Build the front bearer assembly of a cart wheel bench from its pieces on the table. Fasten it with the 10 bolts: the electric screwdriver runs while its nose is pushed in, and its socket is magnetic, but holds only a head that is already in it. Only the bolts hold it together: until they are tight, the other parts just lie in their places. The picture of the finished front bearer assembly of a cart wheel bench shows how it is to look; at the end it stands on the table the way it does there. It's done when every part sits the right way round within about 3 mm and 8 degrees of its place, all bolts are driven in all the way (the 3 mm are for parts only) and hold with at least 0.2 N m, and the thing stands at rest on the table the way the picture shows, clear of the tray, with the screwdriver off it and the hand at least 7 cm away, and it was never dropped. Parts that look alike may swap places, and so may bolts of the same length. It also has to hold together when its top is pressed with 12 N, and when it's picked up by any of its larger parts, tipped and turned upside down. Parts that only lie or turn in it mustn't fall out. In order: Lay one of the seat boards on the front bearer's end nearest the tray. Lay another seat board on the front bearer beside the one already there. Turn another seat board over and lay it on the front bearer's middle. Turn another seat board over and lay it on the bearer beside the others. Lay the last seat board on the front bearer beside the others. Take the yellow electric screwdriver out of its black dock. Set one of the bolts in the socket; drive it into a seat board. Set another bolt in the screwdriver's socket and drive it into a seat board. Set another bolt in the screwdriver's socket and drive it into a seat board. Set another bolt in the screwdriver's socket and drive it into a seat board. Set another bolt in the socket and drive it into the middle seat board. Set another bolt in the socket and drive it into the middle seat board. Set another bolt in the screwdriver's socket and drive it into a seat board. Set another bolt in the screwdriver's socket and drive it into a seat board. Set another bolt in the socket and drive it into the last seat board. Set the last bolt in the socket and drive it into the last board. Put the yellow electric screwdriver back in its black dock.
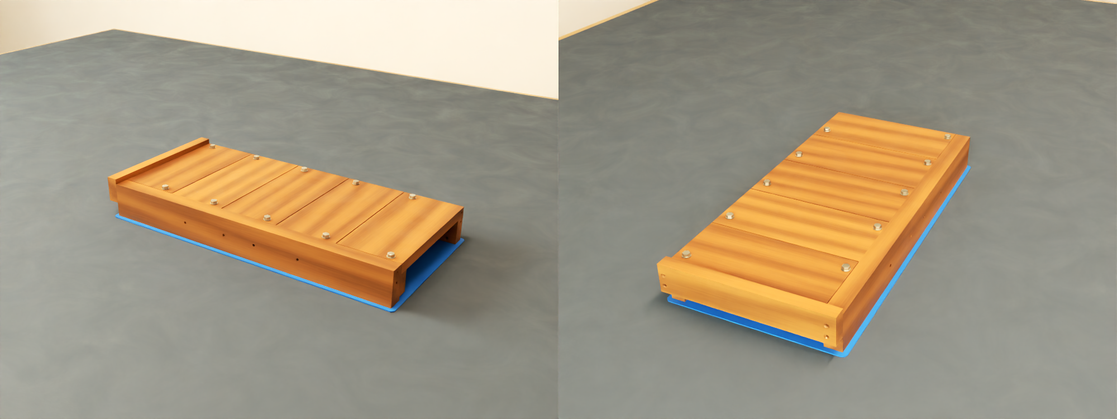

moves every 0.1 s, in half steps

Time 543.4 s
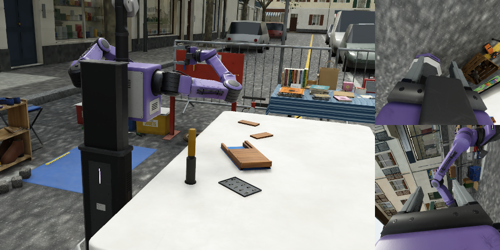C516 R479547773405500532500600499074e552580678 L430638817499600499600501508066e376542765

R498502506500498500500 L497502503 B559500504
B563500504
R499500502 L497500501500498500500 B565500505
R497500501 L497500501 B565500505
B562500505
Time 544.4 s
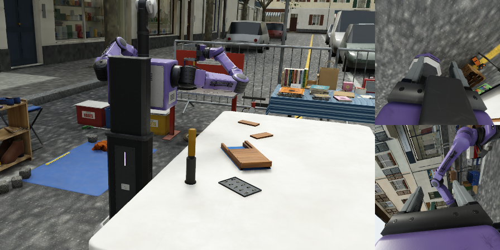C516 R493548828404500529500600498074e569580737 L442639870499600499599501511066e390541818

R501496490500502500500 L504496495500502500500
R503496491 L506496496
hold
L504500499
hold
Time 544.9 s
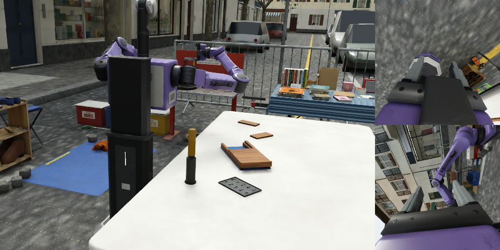C516 R494547827404500530500600498074e570580737 L444638870499600499599501510066e391542819

hold
L498498499
hold
hold
hold
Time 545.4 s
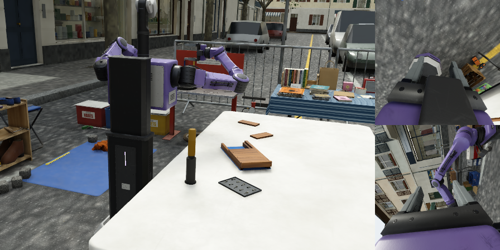C516 R494547827404500530500600498074e570580737 L444638870499600499599501510066e391542819

hold
hold
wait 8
R500500500500500500503
R507506498501500496500 L501492498
R516516497503500491495 L501480498500500500504
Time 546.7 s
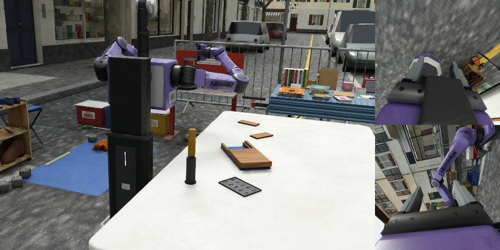C516 R495548827404501530501600499077e570580737 L444638870499600499599501510066e391542819

R535534497506498481500 L503464491498502493500
R554552497512498470500 L504452482495504484500
R573570497516496459500 L506448468492508468500
R584582494518494453500 L508448456488512454500
R591588492517492449500 L511454442484516440500
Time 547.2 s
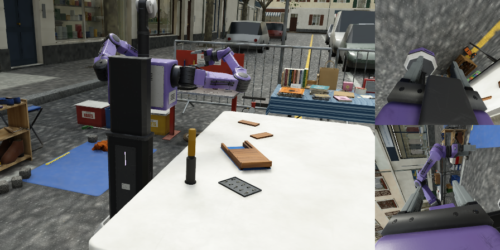C516 R508561826407522528526596509072e571577733 L445628864518598493598483505070e381537817

R595590491517490447503 L514456433483518431500e353538492
R597592492517488447500 L517458430485518425500
R600594491516486446495 L516458432485518424500
R601594489515484448500 L514458431488516422500
R601594489513480447500 L512456432488514420500
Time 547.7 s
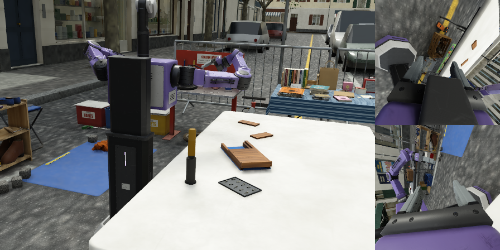C516 R529581824419553525558578524075e572574729 L448619849564574479575434498070e352548815

R598594490513478447505 L512454432490512421500
R597594492511478447500 L509452434493512420500
R600594491511476449500 L507452433493510420500
R602592489509474448500 L505452432494508422500
R606588486508472450500 L510456438494504429500
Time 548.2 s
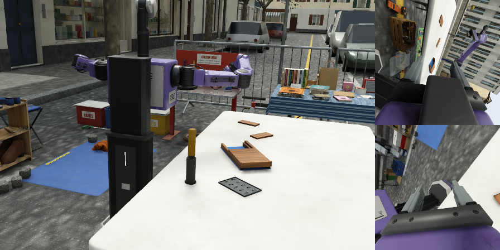C516 R551600821440578517576550541070e572573730 L450609835591527469528404498070e335567807

R607586487506472449500 L518462445497502440500
R609584488504470451500 L527474456496500454500
R610582492502470450500e496504518 L536486468497500472500
R609582494499468451500 L537494478
R607586493499468451500 L530496487
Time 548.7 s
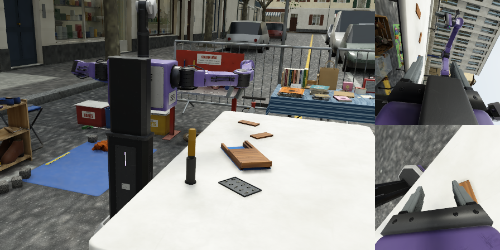C516 R574618819467594508577522560070e572573733 L456605827595502469502400500070e334576806

R606586491497466453500 L519496494501500498500
R601586489494466454500
R592582490493468458500
R578578492493474464500
R557574493496480473500
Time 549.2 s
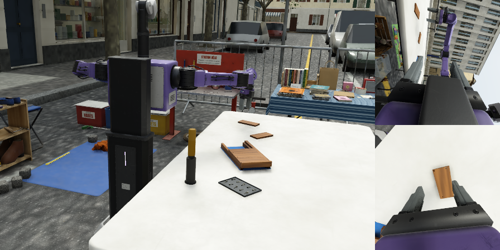C516 R594635817495600499565504576070e570574737 L458605826595502469501400500070e335577807

R537568497497488482500
R519554500
R506540502499496496500
R501524503
hold
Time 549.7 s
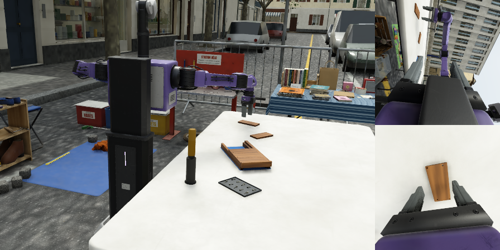C516 R597645816500600498562501579070e569577739 L458605826595502469502400500070e335577807

hold
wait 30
R497502501
R496506505
R493514508
R489524513502502501500
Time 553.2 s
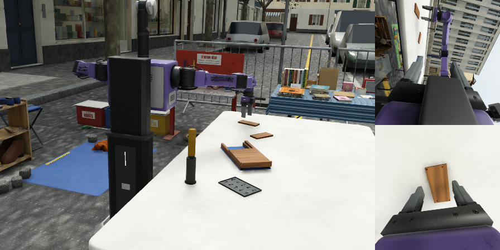C516 R596646817501600498562501579070e569578740 L458605826595502469502400500070e335577807

R487530515
R487534513
R491532510
R494532506
R497526503
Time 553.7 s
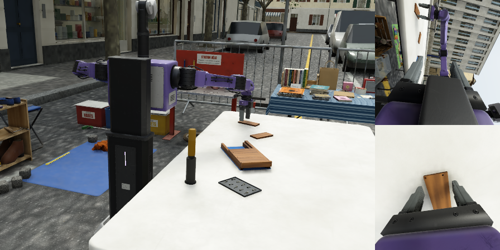C516 R594653820500600499562501578070e568581742 L458605826595502469502400500070e335577807

R499520502
R499516502
R500510500
R500506500
hold
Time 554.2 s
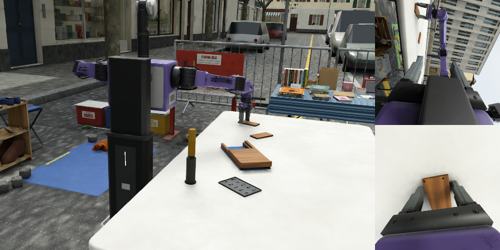C516 R594656820500600499562501578070e567582743 L458605826595502469502400500070e335577807

hold
hold
R500500500500500500460
R500500500500500500460
R500500500500500500460
R500500500500500500490
R500500500500500500490
R500500500500500500490
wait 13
R500496500 L500502500
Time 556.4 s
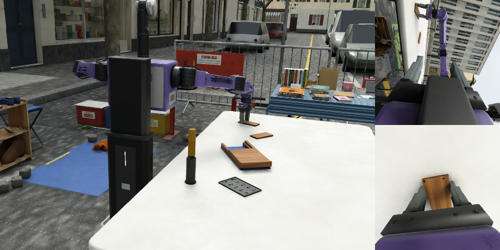C516 R594656820500600499562501578058e567582743 L458605826595502469501400500070e335577807

R500490500 L498504499
R499474502 L498506499
R497456501 L500508500
R493434502499502502500
R487420500501504504500
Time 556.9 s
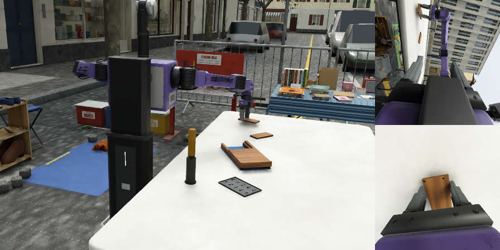C516 R594650820500600499563500578058e568580742 L458606826595502469502400500070e335577807

R468418502503510511500
R444424505504514520500
R413438509506522532500
R391452512506530540500
R374466513506534546500
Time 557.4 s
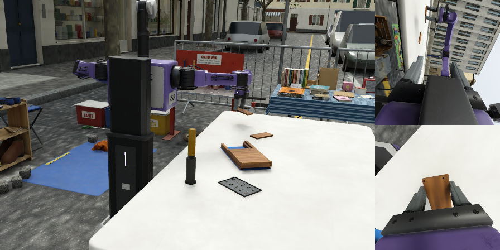C516 R581635822485599504571508570058e570575738 L458606826595502469501400500070e335577807

R367470513505536550500e506520477
R365470513502534551500
R365468513500534552500
R365466513497534554500
R364466510495532555500
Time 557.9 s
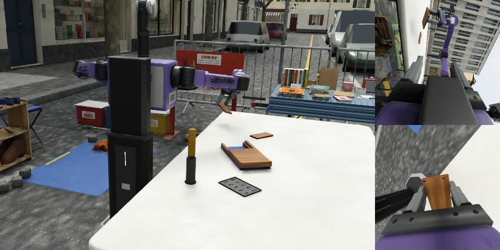C516 R553629825453587514579535550058e571579734 L458606826595502469501400500070e336577807

R366466511493530554500
R367468513492528556500
R369466516490528556500
R369466516488526557500e494536498
R367464515485524558500
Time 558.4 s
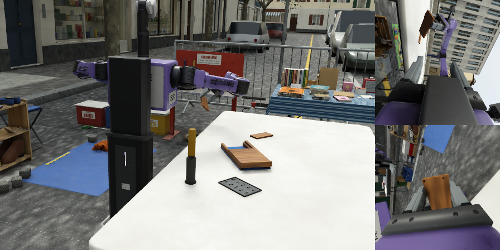C516 R524622828426564522568567531058e571584732 L458606826595502469502400500070e336577807

R367462515485522558500
R367460515483520558500
R369460514481516557500
R369458514481514559500
R374458513481512559500
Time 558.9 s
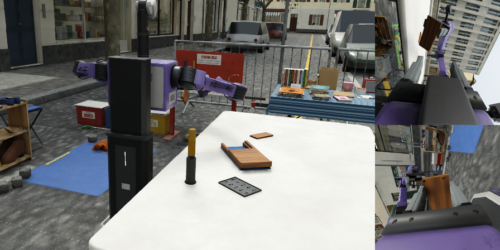C516 R496614831409533526537592513058e568592735 L458606826595502469502400500070e335577807

R381462511479510556500
R391466511481508553500
R411476507484504543500
R437482505489504532500
R463490503494502519500
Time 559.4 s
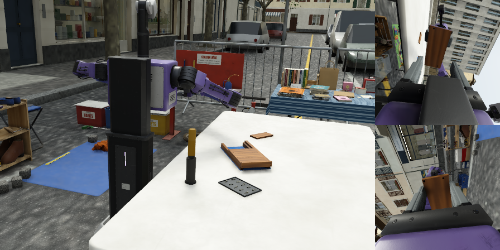C516 R474607833404503529504600500058e562603740 L458606826595502469501400500070e335577807

L501500498
hold
hold
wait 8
R500496500 L500496500
R500486500 L498486499
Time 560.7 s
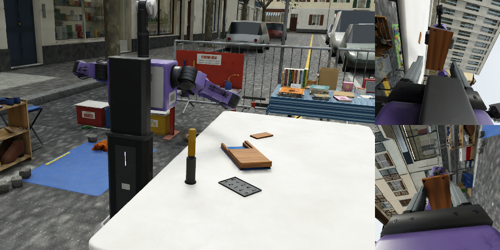C516 R472607833404500529500600499058e561604741 L458606826595502469501400500070e335577807

R501468498 L498468499
R501442498 L498442499
R501416496 L499418497
R499394497 L501396498
R498378499 L501384496
